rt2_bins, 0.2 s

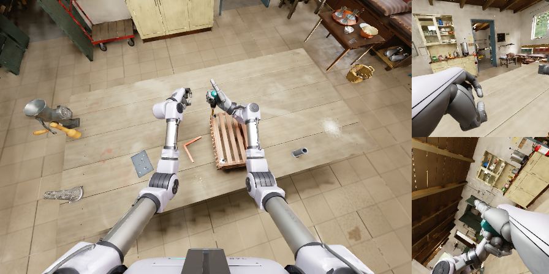R 618 13 343, -20 96 20, 98 19 9, 0, tips 65 96 79, 21 35 74, 5 31 67, -10 30 65, -28 43 73. L 701 85 217, 27 -51 -82, -96 -6 -29, 1, tips 16 -35 108, 22 -58 110, 5 -43 74, -11 -40 66, -27 -37 60. Base. Head 0 69. Camera 216 0 869, 36 0 -93, 0 -100 0

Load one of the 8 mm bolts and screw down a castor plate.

0 128 128 125 128 128 128 254 128 128 128 128 128 128 128 128 128 128 128 128 128 128 128 107 146 115 124 156 148 254 128 128 128 128 128 128 128 128 128 128 128 128 128 128 128 128 128 128 128 128
